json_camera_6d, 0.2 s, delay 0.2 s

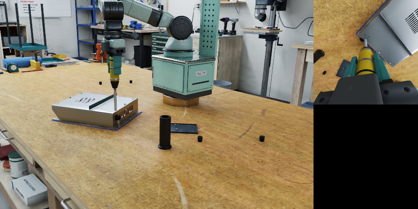R -165 -132 1208, -1 96 29, -58 -25 78, 36. Camera 1217, 1 -96 -29
{"arm": {"position": [-0.165, -0.132, 1.208], "rotation": [-0.818, 0.162, -0.552, -0.575, -0.246, 0.780], "gripper": 0.036}}

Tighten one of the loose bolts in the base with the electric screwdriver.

{"arm": {"position": [-0.165, -0.129, 1.209], "rotation": [-0.818, 0.162, -0.552, -0.575, -0.237, 0.783], "gripper": 0.026}}
